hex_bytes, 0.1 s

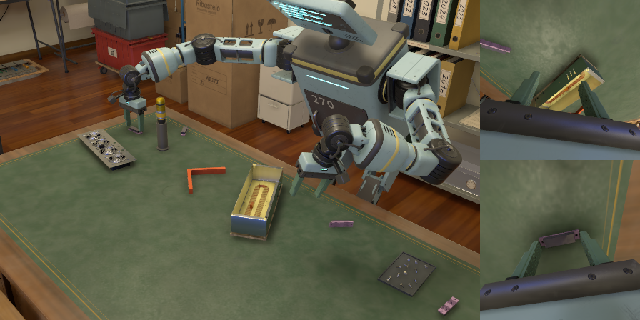R -403 893 1897, 0 100 1, -78 0 63, 66. L 194 755 1201, -27 94 18, -94 -21 -28, 66. Base. Camera 918, 1 48 88, 100 -2 0

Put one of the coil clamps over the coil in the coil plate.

7FC7FC80980080080066980080080080080080065B800800800
